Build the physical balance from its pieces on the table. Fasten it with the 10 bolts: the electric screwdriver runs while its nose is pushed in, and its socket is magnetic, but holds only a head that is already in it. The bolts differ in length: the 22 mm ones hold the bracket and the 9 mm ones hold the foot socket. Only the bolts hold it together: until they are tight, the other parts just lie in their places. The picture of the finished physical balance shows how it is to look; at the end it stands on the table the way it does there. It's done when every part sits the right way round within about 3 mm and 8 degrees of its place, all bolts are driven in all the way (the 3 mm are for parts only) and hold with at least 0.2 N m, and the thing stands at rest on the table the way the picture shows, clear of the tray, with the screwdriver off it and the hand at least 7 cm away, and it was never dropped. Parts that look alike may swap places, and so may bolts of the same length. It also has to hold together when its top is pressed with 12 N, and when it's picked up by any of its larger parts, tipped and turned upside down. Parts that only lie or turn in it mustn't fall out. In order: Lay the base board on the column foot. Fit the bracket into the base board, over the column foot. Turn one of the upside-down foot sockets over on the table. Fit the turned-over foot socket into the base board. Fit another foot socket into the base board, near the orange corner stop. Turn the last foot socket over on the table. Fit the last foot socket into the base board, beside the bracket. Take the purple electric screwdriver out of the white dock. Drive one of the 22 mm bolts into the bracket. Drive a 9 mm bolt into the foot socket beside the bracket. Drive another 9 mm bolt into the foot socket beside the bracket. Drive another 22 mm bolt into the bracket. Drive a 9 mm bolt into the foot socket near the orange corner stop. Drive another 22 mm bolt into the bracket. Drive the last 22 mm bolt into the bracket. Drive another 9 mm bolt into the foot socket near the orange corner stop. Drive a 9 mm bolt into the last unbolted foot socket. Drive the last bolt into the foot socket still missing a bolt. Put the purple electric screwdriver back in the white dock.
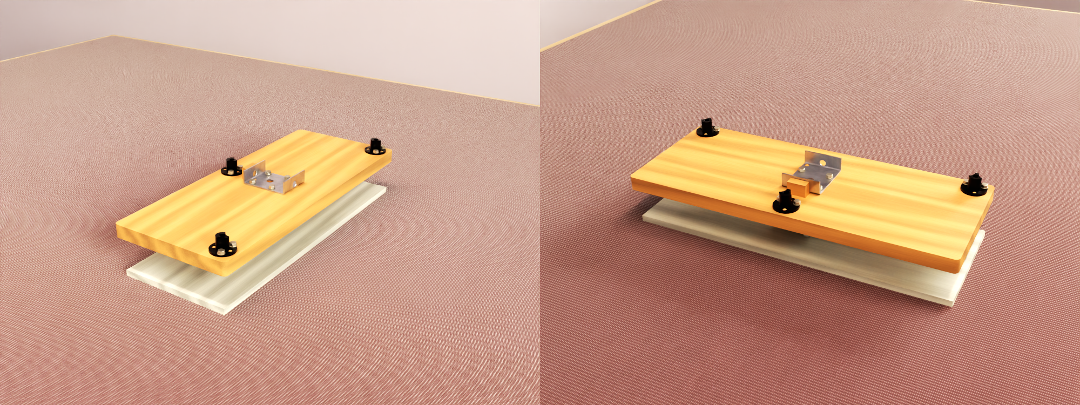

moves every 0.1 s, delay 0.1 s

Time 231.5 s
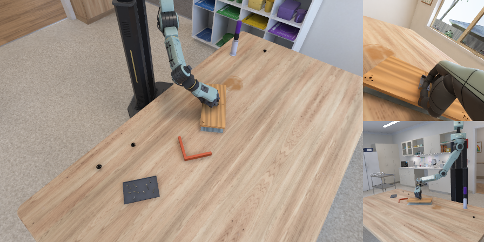C551 R537724461513598513596491473000t522548628i526562629m508554576r487552567e482652539

R500500499
R500500499500499500500
R500500499500498500500
hold
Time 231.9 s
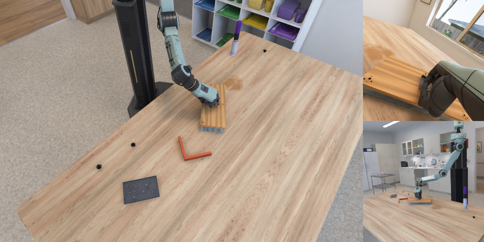C551 R537724461513598513596491473000t522548628i526561629m508554576r487552567e482652539

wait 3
Rt500503498i500498499
Rt500501500i500499500
Rt500499500i500501500
hold
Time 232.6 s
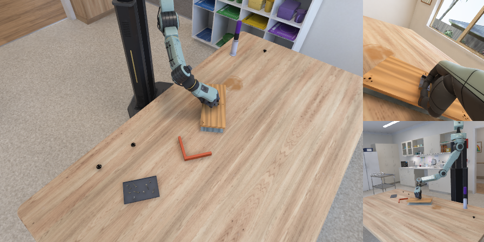C551 R537724461513598513596491473000t522548628i526561629m508554576r487552567e482652539

Rt500498500i500502500
Rt500498500i500502500
Rt500495500i500504500
Rt500493501i499507501m500499505r500498505
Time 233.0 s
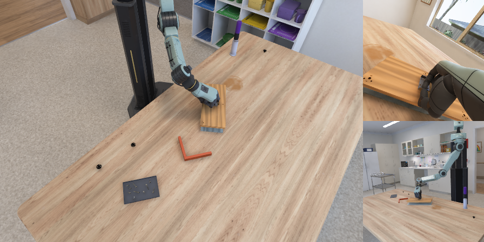C551 R537724460513598513596491473000t522546628i526564629m508554576r487552567e482652539

Rt500495500i498507501m500498508r500497507
Rt500496501m500498509r500497509
Ri499503501m500500507r500499507
Rm500500503r500500505
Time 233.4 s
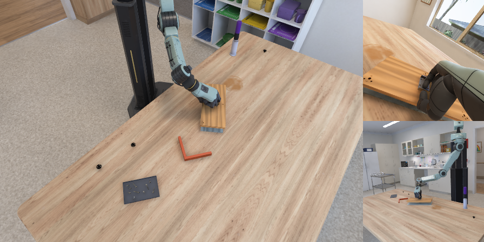C551 R537724460513598513596491473001t522541628i524571630m508551585r487549575e482652539

Rm500500503r500500503
Rm500500503
Rt500498502
Rt501498502m500501501
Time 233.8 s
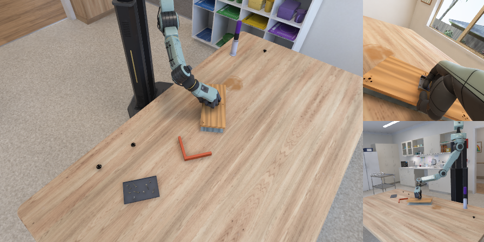C551 R537723460513598513596491473003t522540628i524572631m508552589r487549579e482652539

hold
hold
hold
hold
R500495501t500499501
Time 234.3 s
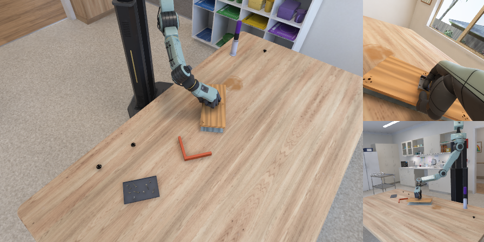C551 R537723460513598513596491473003t523540629i524572631m508552589r487549579e482651539

R500488500
R501485497499501501500t500501500
R503486492499503502500t500502499
R506490483498507503500
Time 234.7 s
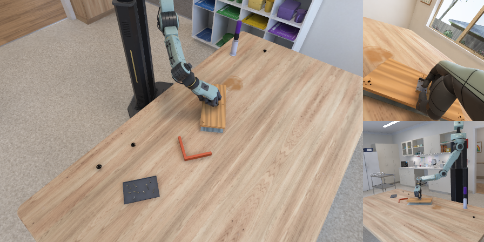C551 R537719459512599512596492472004t523539630i524572631m508552589r487549579e483652540

R508494474496511504500
R510497466495513506500
R512498460494515507500
R513498459493516507500
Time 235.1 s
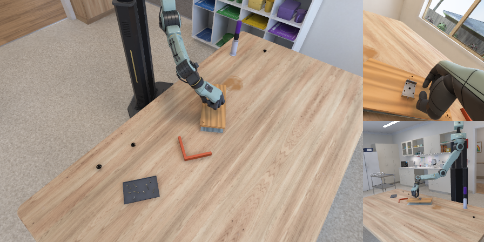C551 R541716447506600505590497457003t523541629i524572631m508552589r487549579e487647534

R512499460493516507500
R511499466493514506500
R510499473494511505500
R506500484496506503500
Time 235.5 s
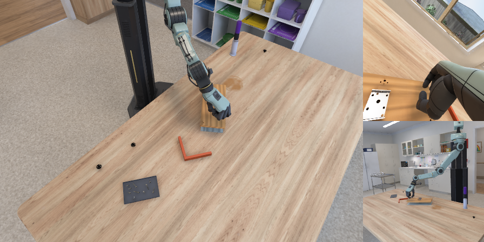C551 R545717430497600497578501438002t523541629i524572631m508552589r487549579e495638526

R503499494
hold
hold
hold
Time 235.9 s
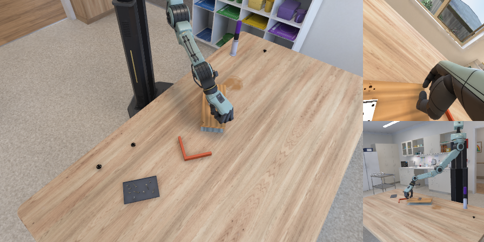C551 R546716427495600495576501435002t523541629i524572631m508552589r487549579e496637525

hold
hold
hold
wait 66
R500489500
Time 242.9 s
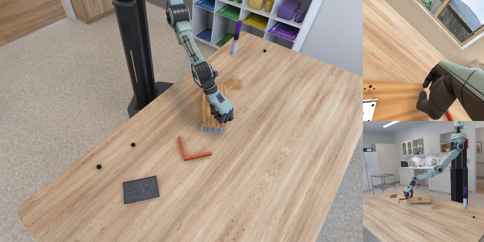C551 R546716427495600494576501435002t523541629i524572631m508552589r487549579e496637525

R500473499
R500473500
R500487500
hold
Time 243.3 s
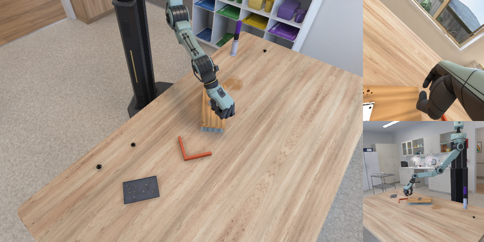C551 R546707427495600494576500435002t523541629i524572631m508552589r487549579e495639527

hold
hold
hold
R498499500500501500500 B500500497
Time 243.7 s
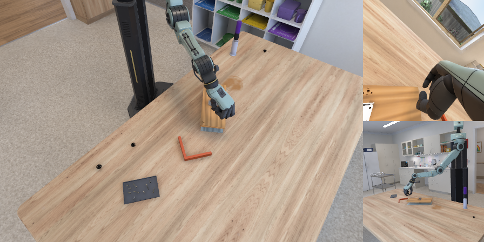C551 R546708427495600494576501435002t523541629i524572631m508552589r487549579e495639527

R495500498 B500500491
R489500494500502500500 B500500483
R483500491500503500500 B500500475
R480500491500503500500 B500500468
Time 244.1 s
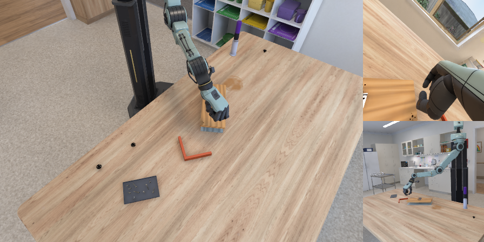C551 R534708421494600495571501430002t523541629i524572631m508552589r487549579e490639524

R479500492500503500500 B500500462
R480499493500503500500 B500500456
R481500494500503500500 B500500450
R482500495500503500500 B500500445
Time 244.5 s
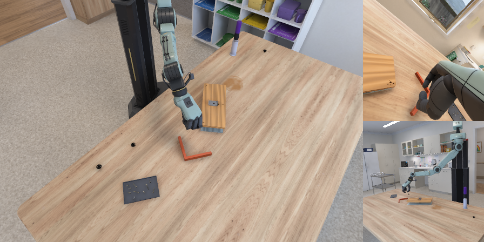C551 R500708409493600496557501418002t523541629i524572631m508552589r487549579e476638518

R484500497500502500500 B500500441
R486500498500502500500 B500500438
R489500499 B500500436
R491499499499501500500 B500500434
